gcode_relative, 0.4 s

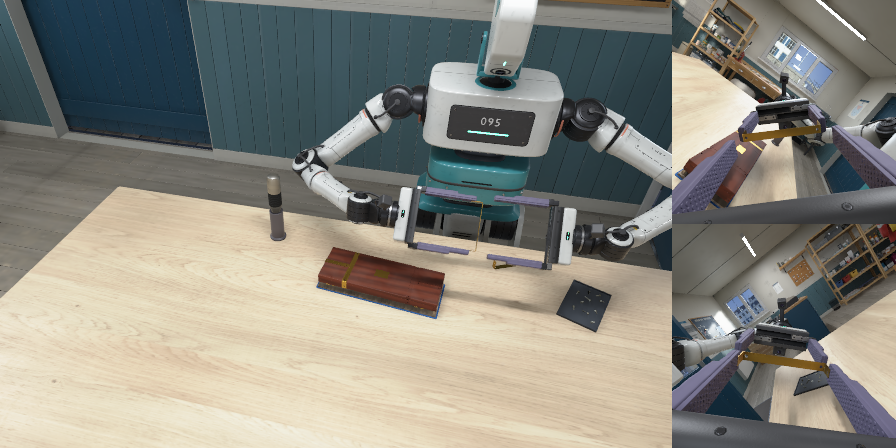R 382 -27 219, 0 100 -2, 72 -1 -69, 116. L 378 39 219, 0 -100 0, -71 0 71, 126. Base. Camera 1331 -130 938, -76 -17 -62, -22 97 0

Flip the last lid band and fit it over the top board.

T1 G91 G1 X-0.7 Y-1.5 Z1.3 A0.7 B0.4 C-0.1 S106.4
T2 G91 G1 X0.1 Y-0.3 Z0.2
